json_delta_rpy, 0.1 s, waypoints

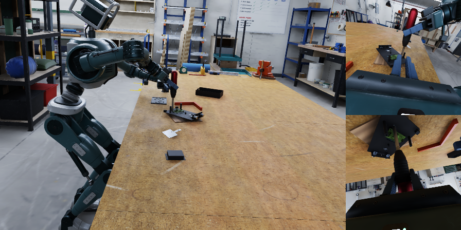R 487 -79 162, 79 14 -60, -18 98 0, 34. L 458 71 114, 18 -98 -5, -98 -18 2, 12. Base. Camera 434 -1713 511, 3 95 -30, 100 -1 6

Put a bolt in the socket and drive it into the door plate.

{"right": {"position": {"x": 0.0, "y": 0.2, "z": -4.3}, "rotation": {"roll": 0.0, "pitch": -0.2, "yaw": -0.5}, "grip": 0.00}, "left": {"position": {"x": 0.3, "y": -0.2, "z": -0.2}}}
